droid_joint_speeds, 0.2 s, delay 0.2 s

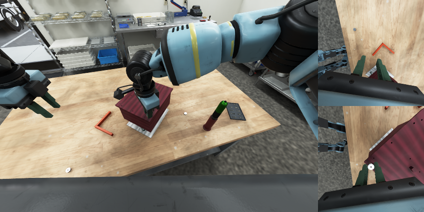R joints 135 3 -113 93 -67 69 -39, 435 41 992, 0 0 -100, 86 50 0, 19. L joints 126 74 -89 119 100 -100 136, 401 370 1064, 1 0 -100, 100 0 1, 32. Torso joints 445. Base. Camera 169 -1 1353, 64 -1 -77, -1 -100 0

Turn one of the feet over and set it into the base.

[-0.04, -0.01, -0.03, 0.00, -0.04, -0.04, 0.02, 1.00, 0.00, 0.00, 0.00, 0.00, 0.00, 0.00, 0.00, 0.71, 0.000, 0.000, 0.000, 0.00]
